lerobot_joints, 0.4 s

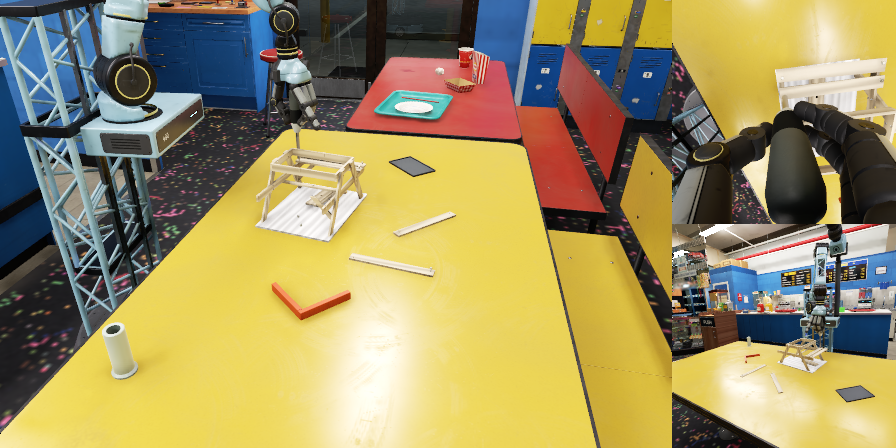R joints -45 12 -28 133 8 34 35, 487 140 245, 3 -1 -100, 91 -42 4, 24, tips 0 -21 175, 30 19 177, 0 27 178, -30 107 171. Torso joints 509. Base. Camera 826 -1326 729, -12 86 -49, 99 14 -1
{"j1.pos": -44.7, "j2.pos": 12.4, "j3.pos": -28.2, "j4.pos": 133.4, "j5.pos": 8.4, "j6.pos": 34.0, "j7.pos": 35.1, "grip.pos": 16, "thumb_x.pos": 0.0, "thumb_y.pos": -20.5, "thumb_z.pos": 175.5, "index_x.pos": 30.3, "index_y.pos": 19.3, "index_z.pos": 177.2, "middle_x.pos": 0.0, "middle_y.pos": 26.9, "middle_z.pos": 177.6, "ring_x.pos": -30.3, "ring_y.pos": 107.4, "ring_z.pos": 170.7, "t1.pos": 509.4, "forward.pos": 0.0, "left.pos": 0.0, "turn_left.pos": 0.0}

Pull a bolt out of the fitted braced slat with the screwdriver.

{"j1.pos": -44.7, "j2.pos": 12.7, "j3.pos": -28.1, "j4.pos": 133.5, "j5.pos": 8.7, "j6.pos": 33.6, "j7.pos": 35.0, "grip.pos": 6, "thumb_x.pos": 0.0, "thumb_y.pos": 2.5, "thumb_z.pos": 165.4, "index_x.pos": 30.3, "index_y.pos": -0.3, "index_z.pos": 168.5, "middle_x.pos": 0.0, "middle_y.pos": 4.2, "middle_z.pos": 168.8, "ring_x.pos": -30.3, "ring_y.pos": 107.7, "ring_z.pos": 170.6, "t1.pos": 509.3, "forward.pos": 0.0, "left.pos": 0.0, "turn_left.pos": 0.0}
